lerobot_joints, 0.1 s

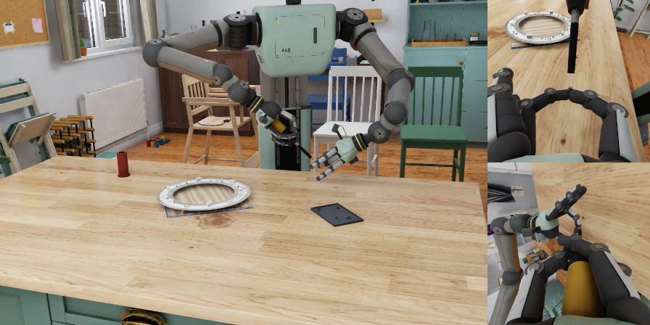R joints 67 70 -88 122 -31 5 -116, 476 -128 188, 25 74 -63, -22 -59 -78, 21, tips 0 -2 143, 23 -7 141, 0 37 148, -23 -10 140. L joints 51 19 -63 60 -71 24 98, 503 -57 82, -30 -83 -48, -94 34 0, 0, tips 0 9 128, 23 -88 140, 0 -4 130, -23 -89 140. Torso joints 759. Base. Camera 2193 -628 622, -94 18 -28, 20 98 -4
{"right_j1.pos": 66.7, "right_j2.pos": 70.4, "right_j3.pos": -87.7, "right_j4.pos": 122.3, "right_j5.pos": -30.7, "right_j6.pos": 5.0, "right_j7.pos": -115.8, "right_grip.pos": 17, "right_thumb_x.pos": 0.0, "right_thumb_y.pos": -1.9, "right_thumb_z.pos": 142.9, "right_index_x.pos": 23.0, "right_index_y.pos": -7.2, "right_index_z.pos": 141.0, "right_middle_x.pos": 0.0, "right_middle_y.pos": 36.9, "right_middle_z.pos": 147.6, "right_ring_x.pos": -23.0, "right_ring_y.pos": -9.8, "right_ring_z.pos": 140.0, "left_j1.pos": 51.3, "left_j2.pos": 18.7, "left_j3.pos": -62.5, "left_j4.pos": 60.1, "left_j5.pos": -71.3, "left_j6.pos": 23.8, "left_j7.pos": 97.9, "left_grip.pos": 0, "left_thumb_x.pos": 0.0, "left_thumb_y.pos": 8.9, "left_thumb_z.pos": 128.2, "left_index_x.pos": 23.0, "left_index_y.pos": -88.2, "left_index_z.pos": 140.0, "left_middle_x.pos": 0.0, "left_middle_y.pos": -4.5, "left_middle_z.pos": 130.2, "left_ring_x.pos": -23.0, "left_ring_y.pos": -89.1, "left_ring_z.pos": 139.9, "t1.pos": 758.8, "forward.pos": 0.0, "left.pos": 0.0, "turn_left.pos": 0.0}

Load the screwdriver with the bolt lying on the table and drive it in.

{"right_j1.pos": 66.8, "right_j2.pos": 70.4, "right_j3.pos": -87.6, "right_j4.pos": 122.3, "right_j5.pos": -30.8, "right_j6.pos": 5.0, "right_j7.pos": -115.7, "right_grip.pos": 5, "right_thumb_x.pos": 0.0, "right_thumb_y.pos": 16.2, "right_thumb_z.pos": 131.8, "right_index_x.pos": 23.0, "right_index_y.pos": -8.2, "right_index_z.pos": 140.5, "right_middle_x.pos": 0.0, "right_middle_y.pos": 8.9, "right_middle_z.pos": 140.6, "right_ring_x.pos": -23.0, "right_ring_y.pos": -10.0, "right_ring_z.pos": 139.9, "left_j1.pos": 51.0, "left_j2.pos": 18.7, "left_j3.pos": -61.6, "left_j4.pos": 62.2, "left_j5.pos": -71.2, "left_j6.pos": 22.6, "left_j7.pos": 99.7, "left_grip.pos": 0, "left_thumb_x.pos": 0.0, "left_thumb_y.pos": 5.8, "left_thumb_z.pos": 125.5, "left_index_x.pos": 23.0, "left_index_y.pos": -87.4, "left_index_z.pos": 139.9, "left_middle_x.pos": 0.0, "left_middle_y.pos": -2.3, "left_middle_z.pos": 129.4, "left_ring_x.pos": -23.0, "left_ring_y.pos": -93.5, "left_ring_z.pos": 136.6, "t1.pos": 758.9, "forward.pos": 0.0, "left.pos": -0.1, "turn_left.pos": 0.0}
